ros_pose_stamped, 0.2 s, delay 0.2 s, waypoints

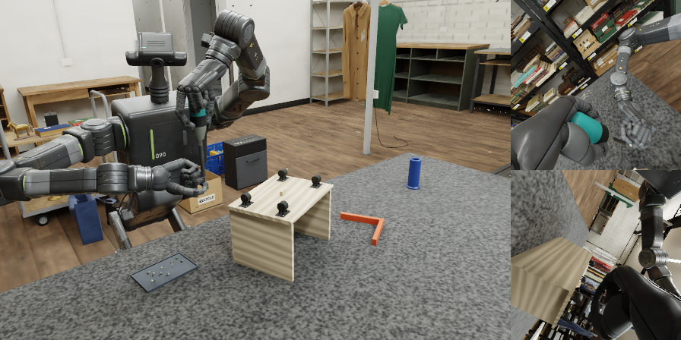R 524 -88 212, 79 58 -22, -59 81 2, 0, tips 18 39 106, 19 52 108, 6 44 67, -10 42 59, -21 40 54. L 529 -98 391, -1 0 -100, 0 100 0, 29, tips 16 -23 124, 24 -67 125, 6 -67 125, -10 -43 56, -22 -42 51. Base. Camera 1336 -492 600, -77 53 -35, 57 82 -4
right_pose: {position: {x: 0.5241, y: -0.0881, z: 0.2123}, orientation: {x: -0.235, y: 0.745, z: 0.201, w: 0.591}}
right_gripper: {position: 0.0000}
right_thumb: {thumb_x: 0.0179, thumb_y: 0.0394, thumb_z: 0.1064}
right_index: {index_x: 0.0191, index_y: 0.0520, index_z: 0.1075}
right_middle: {middle_x: 0.0063, middle_y: 0.0436, middle_z: 0.0668}
right_ring: {ring_x: -0.0104, ring_y: 0.0417, ring_z: 0.0591}
right_little: {little_x: -0.0215, little_y: 0.0404, little_z: 0.0537}
left_pose: {position: {x: 0.5287, y: -0.0981, z: 0.3905}, orientation: {x: 0.002, y: -1.000, z: 0.000, w: 0.004}}
left_gripper: {position: 0.0290}
left_thumb: {thumb_x: 0.0155, thumb_y: -0.0226, thumb_z: 0.1244}
left_index: {index_x: 0.0236, index_y: -0.0665, index_z: 0.1252}
left_middle: {middle_x: 0.0060, middle_y: -0.0666, middle_z: 0.1249}
left_ring: {ring_x: -0.0100, ring_y: -0.0425, ring_z: 0.0560}
left_little: {little_x: -0.0216, little_y: -0.0415, little_z: 0.0511}
base: {forward: 0.0000, left: 0.0000, turn_left: 0.000}

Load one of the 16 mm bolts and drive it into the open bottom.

right_pose: {position: {x: 0.5242, y: -0.0893, z: 0.2125}, orientation: {x: -0.234, y: 0.745, z: 0.202, w: 0.591}}
right_thumb: {thumb_x: 0.0176, thumb_y: 0.0417, thumb_z: 0.1051}
right_index: {index_x: 0.0190, index_y: 0.0498, index_z: 0.1064}
right_middle: {middle_x: 0.0062, middle_y: 0.0436, middle_z: 0.0673}
right_ring: {ring_x: -0.0097, ring_y: 0.0412, ring_z: 0.0596}
right_little: {little_x: -0.0209, little_y: 0.0398, little_z: 0.0542}
left_pose: {position: {x: 0.5289, y: -0.0997, z: 0.3812}, orientation: {x: 0.008, y: -1.000, z: 0.000, w: 0.003}}
left_gripper: {position: 0.0149}
left_thumb: {thumb_x: 0.0196, thumb_y: -0.0497, thumb_z: 0.1155}
left_index: {index_x: 0.0214, index_y: -0.0520, index_z: 0.1204}
left_middle: {middle_x: 0.0062, middle_y: -0.0550, middle_z: 0.1207}
left_ring: {ring_x: -0.0101, ring_y: -0.0420, ring_z: 0.0562}
left_little: {little_x: -0.0210, little_y: -0.0408, little_z: 0.0514}
base: {forward: -0.0001, left: -0.0004, turn_left: 0.000}
